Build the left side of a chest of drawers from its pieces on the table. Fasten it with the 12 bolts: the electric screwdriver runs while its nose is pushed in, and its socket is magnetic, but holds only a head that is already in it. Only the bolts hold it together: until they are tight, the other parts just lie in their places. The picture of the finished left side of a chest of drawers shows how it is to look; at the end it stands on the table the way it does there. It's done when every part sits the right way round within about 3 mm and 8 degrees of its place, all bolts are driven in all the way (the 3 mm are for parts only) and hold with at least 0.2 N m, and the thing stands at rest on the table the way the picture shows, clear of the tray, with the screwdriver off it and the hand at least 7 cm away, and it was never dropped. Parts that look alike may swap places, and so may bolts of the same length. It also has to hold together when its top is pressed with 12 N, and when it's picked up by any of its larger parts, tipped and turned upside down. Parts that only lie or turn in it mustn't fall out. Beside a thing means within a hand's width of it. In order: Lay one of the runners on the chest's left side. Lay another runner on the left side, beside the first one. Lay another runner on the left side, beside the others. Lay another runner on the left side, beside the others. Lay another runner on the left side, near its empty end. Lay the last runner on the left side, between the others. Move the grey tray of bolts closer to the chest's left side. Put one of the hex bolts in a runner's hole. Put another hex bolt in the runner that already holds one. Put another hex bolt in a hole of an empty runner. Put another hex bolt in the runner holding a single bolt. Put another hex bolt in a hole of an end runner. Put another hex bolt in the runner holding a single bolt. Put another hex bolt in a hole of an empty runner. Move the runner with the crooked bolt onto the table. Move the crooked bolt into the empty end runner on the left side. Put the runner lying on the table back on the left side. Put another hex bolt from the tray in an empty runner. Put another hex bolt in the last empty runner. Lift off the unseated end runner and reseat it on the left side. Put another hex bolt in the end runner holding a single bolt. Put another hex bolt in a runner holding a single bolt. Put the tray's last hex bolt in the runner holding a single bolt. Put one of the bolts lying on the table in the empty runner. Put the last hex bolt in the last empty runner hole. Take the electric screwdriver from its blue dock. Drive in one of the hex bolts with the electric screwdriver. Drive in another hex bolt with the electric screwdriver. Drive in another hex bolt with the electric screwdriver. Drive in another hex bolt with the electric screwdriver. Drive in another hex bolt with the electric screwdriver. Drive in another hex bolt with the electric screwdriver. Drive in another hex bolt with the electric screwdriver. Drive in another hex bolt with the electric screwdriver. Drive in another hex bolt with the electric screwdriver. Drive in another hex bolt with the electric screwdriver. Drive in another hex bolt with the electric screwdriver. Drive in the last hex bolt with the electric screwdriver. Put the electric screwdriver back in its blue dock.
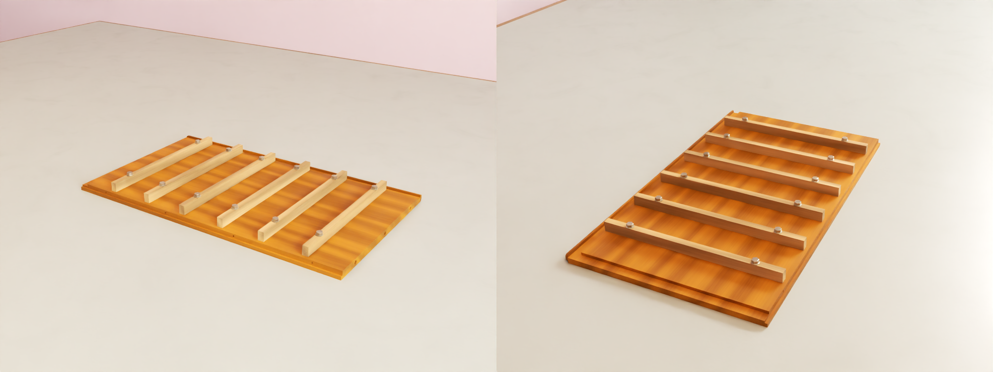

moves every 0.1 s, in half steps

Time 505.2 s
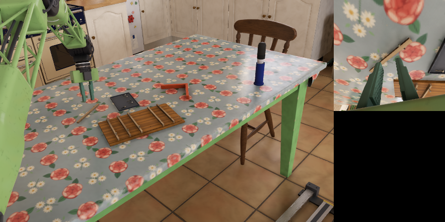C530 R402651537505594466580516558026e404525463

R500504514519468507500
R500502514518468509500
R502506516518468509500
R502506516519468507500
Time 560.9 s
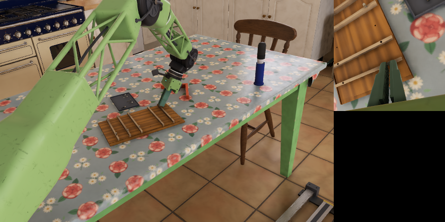C530 R479658527454586478474511596005e474534455

hold
hold
hold
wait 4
R498502500
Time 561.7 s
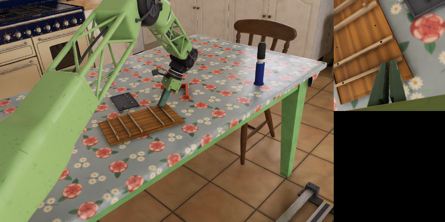C530 R479658527454586478474511596005e474534455

R498498500
hold
hold
R500498502
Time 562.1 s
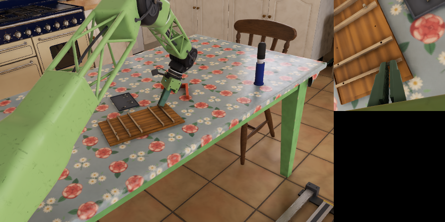C530 R478658527454586478474511596005e473534455

hold
R500500500
R500500500500500500514
R500500500500500500506
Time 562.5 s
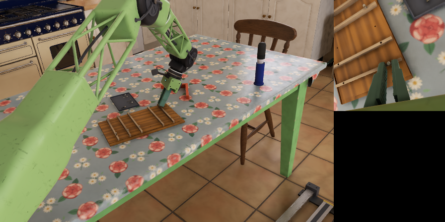C530 R478657528454586478474511596019e473534455

hold
hold
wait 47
R500498500
R500492500
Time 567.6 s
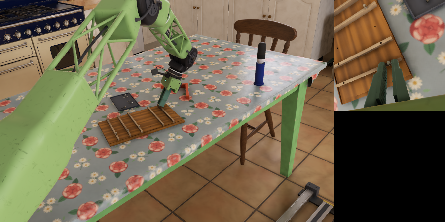C530 R478657528454586478474511596012e473534455

R500484500
R500476500502500498500
R496474499505500493506
R490474500508500489500
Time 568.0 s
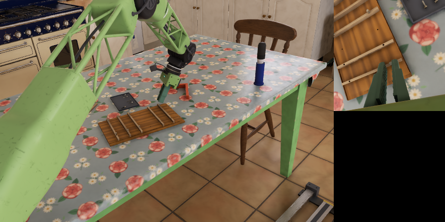C530 R478652527457588480475510596016e472529454

R486478502513500482500
R483488505516500475500
R477496506520500471500
R476500504521500468500
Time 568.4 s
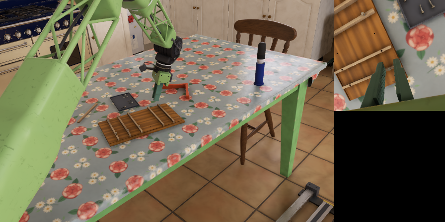C530 R474650529474596491476502597018e464517450

R478498503521500468500
R476498504521500468500
R476500504521500468500
R480496501523500468500
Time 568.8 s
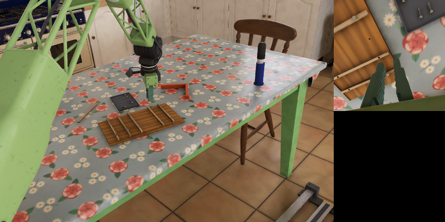C530 R469650529497600507475492597018e452506446

R480498501521500468500
R476500502516498471500
R472502504512496474500
R466500505508494474500
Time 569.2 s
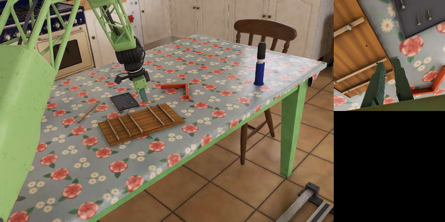C530 R464650530516597519471487595018e442500445

R458500503504490475500
R452500502500488474500
R445500501495484470500
R438498504495480468500
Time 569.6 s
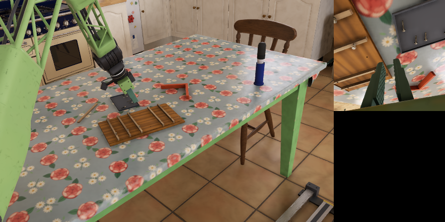C530 R453650530533592521459494591018e428499446

R436498506497478470500
R436496506500476474500
R436498504504474475500
R433498500506472477500
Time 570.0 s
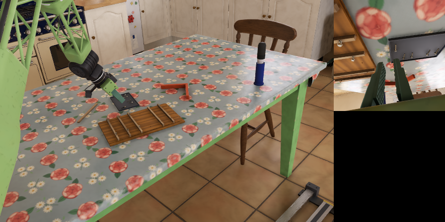C530 R439649531546584529443502582018e413500448

R429500501507470481500
R430500505507468483500
R432502507510466486500
R432502507511464490500
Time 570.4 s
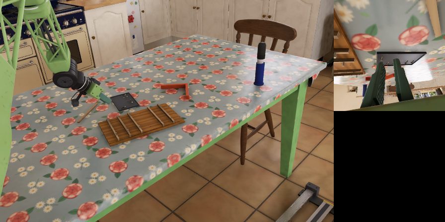C530 R424649532546576546426505567018e402500447

R432500507509464494500
R434498508510464498500
R436500506508464501500
R438500506509464503500
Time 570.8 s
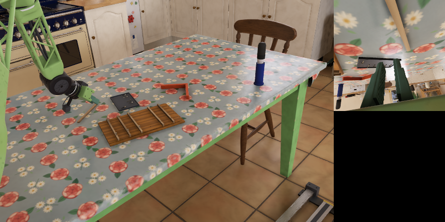C530 R410649534533572561411503545018e396499446

R444502505507468503500
R456500505505474503500
R470500503502482502500
R482498501502490502500
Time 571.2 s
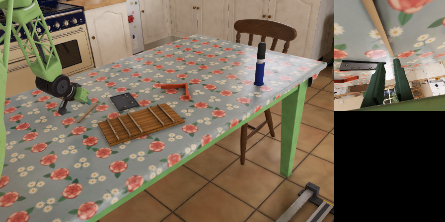C530 R401649534521570568404500530018e395498445

hold
R498500500
hold
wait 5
R500508502
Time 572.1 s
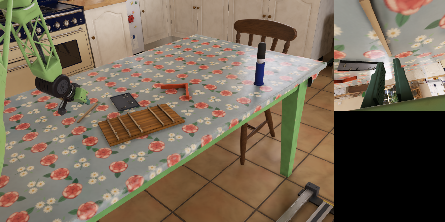C530 R400649534520570569404500529018e395498445

R502516502
R500528502
R500536502
R498536502
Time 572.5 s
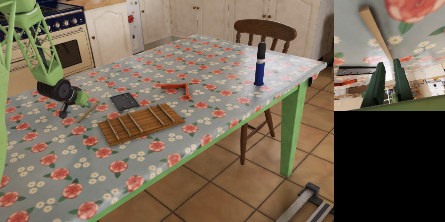C530 R400655535520570568404500529018e394503448

R500528500
R500520498
R500514498
R500508500
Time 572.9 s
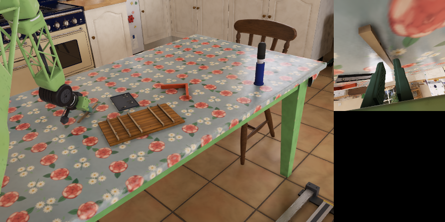C530 R400659534520570569404500529018e394506451

R500506500
hold
hold
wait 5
R500502500500500500482
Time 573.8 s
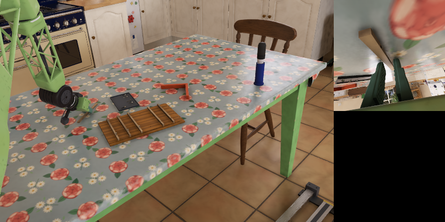C530 R400660535520570569404500529018e394507451

hold
hold
hold
hold
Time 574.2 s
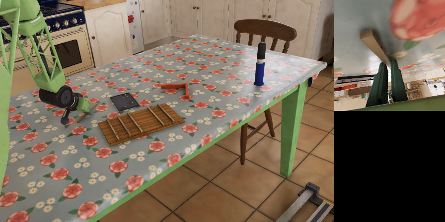C530 R400660534520570569404500529008e394507451

hold
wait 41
R500498500
R500494500
R500488500
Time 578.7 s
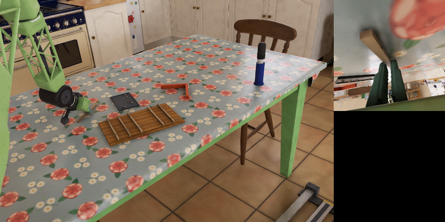C530 R400660535520570569404500529008e394507451

R498480500500502500500
R498472500498506498500
R495470497495512497500
R495472495493520497500
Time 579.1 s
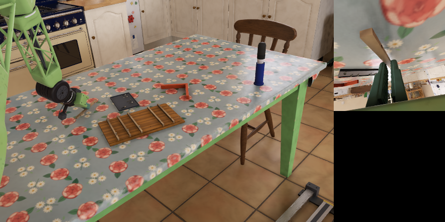C530 R400655534524571567406501533008e392503448

R493480493491524497500
R491482495489524498500
R489484496489524498500
R487486494488526500500
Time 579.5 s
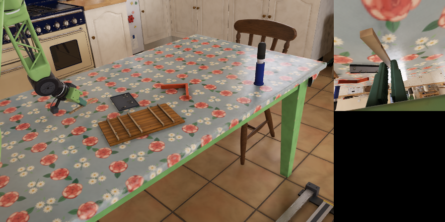C530 R398651533536574556413505549008e387500445

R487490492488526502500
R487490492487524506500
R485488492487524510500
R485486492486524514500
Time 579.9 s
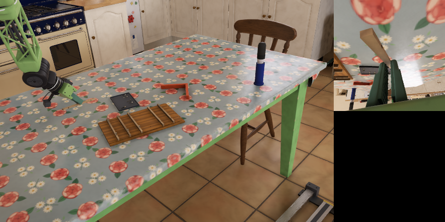C530 R396648532542580544421507561008e384499444

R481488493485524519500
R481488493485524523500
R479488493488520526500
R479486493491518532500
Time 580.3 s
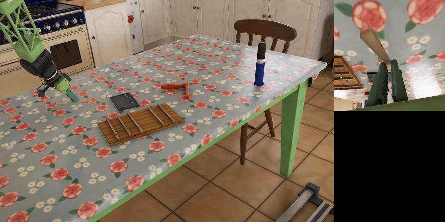C530 R391645530534590527433503574009e385497443

R477486494493514535500
R477484494495512535500
R479486495495508533500
R483490495495506531500
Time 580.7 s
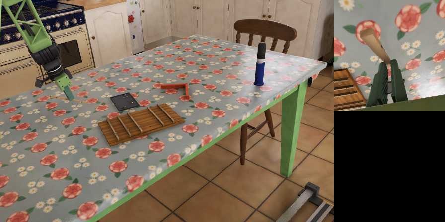C530 R386642529513597521441491580008e391493441

R485492494491504530500
R489494494484500529500
R489496494478496528500
R489498494474494528500
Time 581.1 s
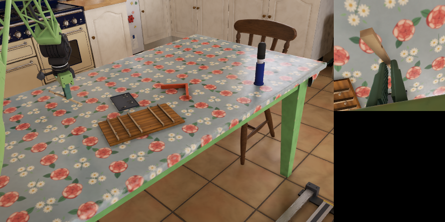C530 R383641528493599511444487582008e398494442

R489498494472494529500
R489498494472492527500
R491498493472492527500
R491498493470492527500
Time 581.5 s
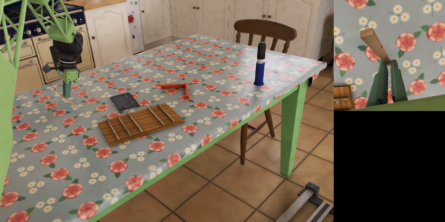C530 R381640526474596490441492581008e404501448

R491498493470492527500
R491496493470492525500
R491496491472492525500
R491498491472492525500
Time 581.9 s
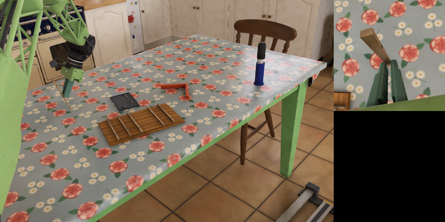C530 R379639526460587472438497578008e409512455

R493502493473494522500
R495510495477496520500
R497518494484496515500
R499520494491498507500
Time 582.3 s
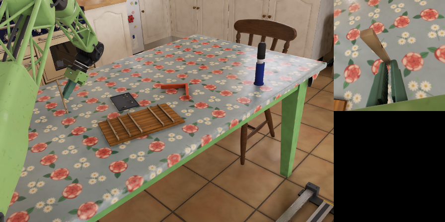C530 R377640525449574456435500576008e412523462

R499516496
R500512498498500500500
R500508500
R500508500
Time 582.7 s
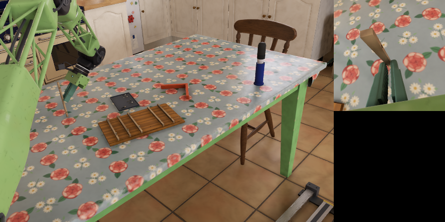C530 R377643524448571454434501576008e412526463

R502506500
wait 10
R500504500
R500506500
hold
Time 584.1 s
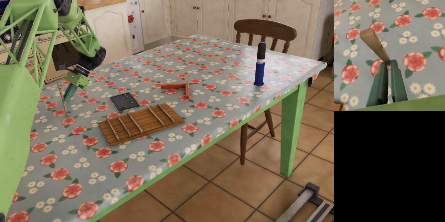C530 R377644524447571453434501576008e412526463

hold
hold
hold
hold
hold
hold
hold
hold
R502506500
hold
hold
hold
hold
hold
hold
hold
R500508500
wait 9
R500508500502500498500
R498508500
hold
